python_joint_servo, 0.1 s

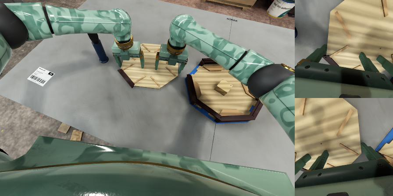R joints 76 12 -73 73 99 -108 -89, 561 -38 19, 1 7 -100, 0 -100 -7, 102. L joints 96 28 -104 83 112 -81 -102, 561 142 19, 0 -7 -100, 0 -100 7, 102. Torso joints 240. Base. Camera 170 8 491, 42 6 -90, 14 -99 0
right.servo_j([1.328, 0.208, -1.272, 1.274, 1.723, -1.891, -1.546])
right.gripper.move(0.102)
left.servo_j([1.667, 0.497, -1.815, 1.443, 1.953, -1.422, -1.778])
left.gripper.move(0.102)
torso.move(0.240)
base.move(0.000, 0.000, 0.000)

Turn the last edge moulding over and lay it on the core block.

right.servo_j([1.324, 0.205, -1.265, 1.276, 1.723, -1.878, -1.552])
right.gripper.move(0.100)
left.servo_j([1.663, 0.495, -1.807, 1.444, 1.956, -1.410, -1.785])
left.gripper.move(0.100)
base.move(-0.004, 0.004, -0.003)
